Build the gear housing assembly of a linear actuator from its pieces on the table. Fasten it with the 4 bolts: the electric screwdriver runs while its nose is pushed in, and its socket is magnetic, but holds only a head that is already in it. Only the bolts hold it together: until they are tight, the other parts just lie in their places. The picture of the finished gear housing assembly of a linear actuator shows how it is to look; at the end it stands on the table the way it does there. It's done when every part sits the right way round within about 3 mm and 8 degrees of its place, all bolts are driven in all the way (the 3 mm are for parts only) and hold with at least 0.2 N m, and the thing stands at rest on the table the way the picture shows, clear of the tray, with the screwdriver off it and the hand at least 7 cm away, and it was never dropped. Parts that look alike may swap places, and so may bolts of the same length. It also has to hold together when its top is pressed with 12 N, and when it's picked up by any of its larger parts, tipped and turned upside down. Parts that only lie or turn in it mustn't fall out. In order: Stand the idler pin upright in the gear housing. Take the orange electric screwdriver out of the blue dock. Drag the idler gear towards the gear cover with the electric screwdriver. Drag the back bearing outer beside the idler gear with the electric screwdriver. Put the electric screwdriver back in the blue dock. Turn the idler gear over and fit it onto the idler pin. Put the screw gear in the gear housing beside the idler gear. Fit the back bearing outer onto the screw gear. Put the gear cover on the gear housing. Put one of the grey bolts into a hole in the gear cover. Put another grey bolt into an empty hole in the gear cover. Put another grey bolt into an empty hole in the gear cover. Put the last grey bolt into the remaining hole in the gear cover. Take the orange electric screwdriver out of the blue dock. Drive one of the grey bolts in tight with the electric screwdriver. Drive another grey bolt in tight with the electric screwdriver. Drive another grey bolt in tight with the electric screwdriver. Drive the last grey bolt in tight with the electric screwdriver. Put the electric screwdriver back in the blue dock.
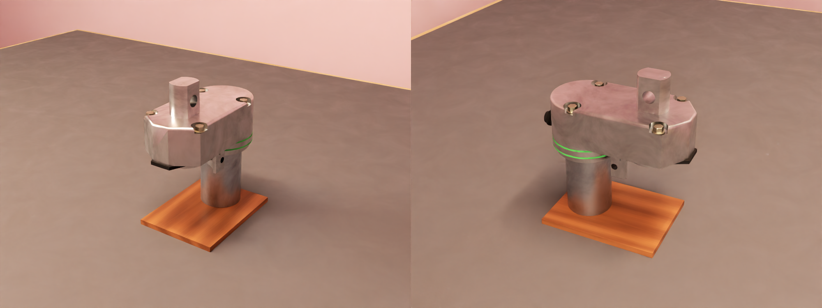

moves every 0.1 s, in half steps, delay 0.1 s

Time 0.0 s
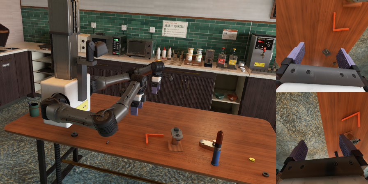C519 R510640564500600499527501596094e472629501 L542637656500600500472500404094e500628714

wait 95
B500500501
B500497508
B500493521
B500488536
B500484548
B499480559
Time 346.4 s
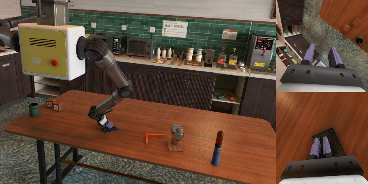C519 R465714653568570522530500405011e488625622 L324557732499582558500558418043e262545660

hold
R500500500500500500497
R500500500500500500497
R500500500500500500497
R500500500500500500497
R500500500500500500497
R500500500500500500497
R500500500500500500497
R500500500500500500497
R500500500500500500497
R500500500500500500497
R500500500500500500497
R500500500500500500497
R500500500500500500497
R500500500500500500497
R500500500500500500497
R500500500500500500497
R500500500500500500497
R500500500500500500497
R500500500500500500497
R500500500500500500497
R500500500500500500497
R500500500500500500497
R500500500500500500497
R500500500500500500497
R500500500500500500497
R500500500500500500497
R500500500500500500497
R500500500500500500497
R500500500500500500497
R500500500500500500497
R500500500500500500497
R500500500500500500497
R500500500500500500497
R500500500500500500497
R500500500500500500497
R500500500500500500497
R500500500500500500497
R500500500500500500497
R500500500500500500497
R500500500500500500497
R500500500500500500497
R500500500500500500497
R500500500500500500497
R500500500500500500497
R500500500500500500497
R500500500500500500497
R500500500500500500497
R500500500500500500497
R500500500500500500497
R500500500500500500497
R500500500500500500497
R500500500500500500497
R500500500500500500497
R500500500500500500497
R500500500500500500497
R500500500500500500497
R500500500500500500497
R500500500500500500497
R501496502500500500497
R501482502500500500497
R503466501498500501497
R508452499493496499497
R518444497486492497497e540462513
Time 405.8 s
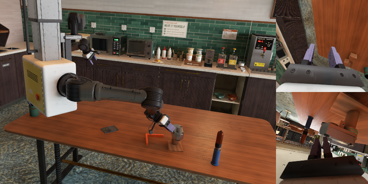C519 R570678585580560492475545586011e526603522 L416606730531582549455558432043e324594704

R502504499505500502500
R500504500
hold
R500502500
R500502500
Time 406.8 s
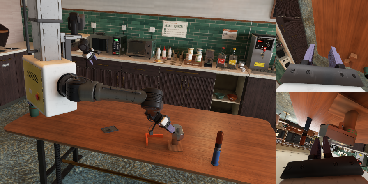C519 R571680585579561494474542587011e526604521 L416606730531582549455558432043e324594704

R501506502
R501508502
R500510500
R499510498
R499512498
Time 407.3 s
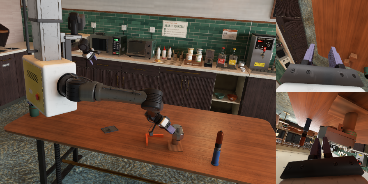C519 R571682585579561494474542587011e526605522 L416606730531582549455558432043e324594704

R498512501
hold
hold
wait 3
R502500499500500500514
R502500499500500500509
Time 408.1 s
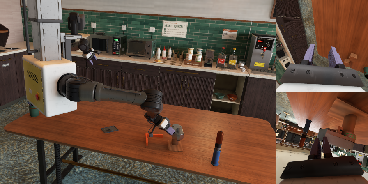C519 R570683585579561494474542587011e526606523 L416606730531582549455558432043e324594704

hold
hold
hold
hold
hold
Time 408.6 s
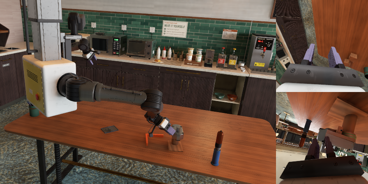C519 R571683585579561494474542587019e526606522 L416606730531582549455558432043e324594704

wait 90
R498498501
R489486500
R479474502
R467464510500498504500
R452466520498498510505
R436480538497498514500
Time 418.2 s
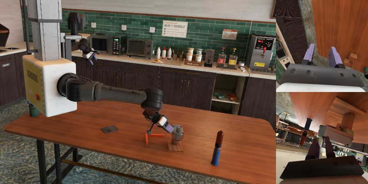C519 R566679586578562494473542587020e526604521 L416606730531582549455558432043e324594704

R422504553496496517516
R422524561497496519500
R425538564498496520526
R427544564496496521500
R424544563497494523522e493520570
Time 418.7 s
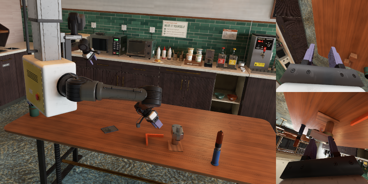C519 R548680599568573495464539585040e526604532 L416606730531582549455558432043e324594704

R420542562498494525500 Le500500500
R419538560498494525519
R417534561498492525500
R414536558498492525519
R412530555498492527500
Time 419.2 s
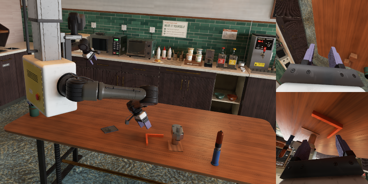C519 R527691616551586496452533581076e523610550 L416606730531582549455558432043e324594704

R411528551498492527509
R411524551499492524500
R408524550499494524500
R406522549499494524500
R405518547499492524500
